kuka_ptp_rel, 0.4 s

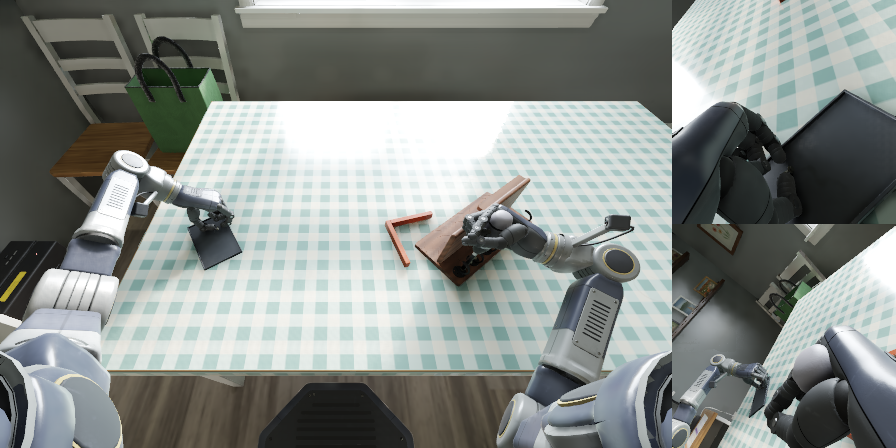R joints 72 21 -36 88 104 -99 14, 403 -235 183, -21 98 -1, 98 21 0, 0, tips 12 27 123, 21 28 115, 6 39 74, -10 38 73, -22 37 72. L joints 41 59 -49 37 83 -93 -86, 541 309 -1, -14 -13 -98, -28 96 -9, 3, tips 17 -34 106, 18 -60 108, 6 -44 74, -10 -40 66, -22 -39 59. Torso joints 505. Base. Head 0 53. Camera 106 -1 597, 60 0 -80, 0 -100 0

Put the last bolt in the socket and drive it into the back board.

R: PTP_REL {A1 0.06, A2 -0.03, A3 0.02, A4 0.03, A5 0.02, A6 -0.07, A7 0.00}
L: PTP_REL {A1 0.09, A2 -0.06, A3 -0.02, A4 0.23, A5 -0.02, A6 -0.02, A7 0.11}
L: GRIP(0.0)
L: SET_thumb({thumb_x 2.7, thumb_y -5.4, thumb_z -1.1})
L: SET_index({index_x 1.8, index_y 6.7, index_z 0.2})
